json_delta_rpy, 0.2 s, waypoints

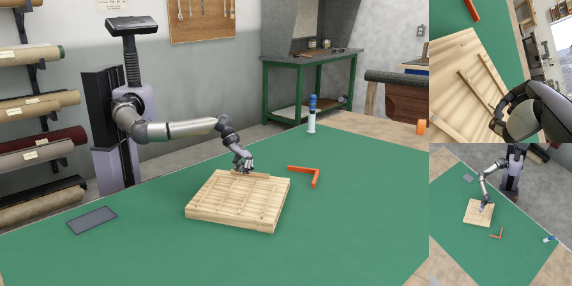R 624 -340 100, -7 -29 -95, 97 -25 0, 0, tips 15 34 90, 16 45 91, 5 37 58, -8 35 51. Base. Camera 837 -1410 654, -26 89 -37, 96 26 -4

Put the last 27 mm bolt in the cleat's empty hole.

{"arm": {"position": {"x": 0.8, "y": 0.3, "z": -0.9}, "rotation": {"roll": -0.1, "pitch": 0.1, "yaw": 0.0}, "thumb": {"thumb_x": -0.3, "thumb_y": 0.8, "thumb_z": 0.3}, "index": {"index_x": 0.1, "index_y": -0.8, "index_z": -0.6}, "middle": {"middle_x": 0.0, "middle_y": 0.1, "middle_z": 0.2}, "ring": {"ring_x": 0.0, "ring_y": -0.1, "ring_z": -0.4}}, "base": {"forward": 22.7, "left": -15.6, "turn_left": 8.5}}
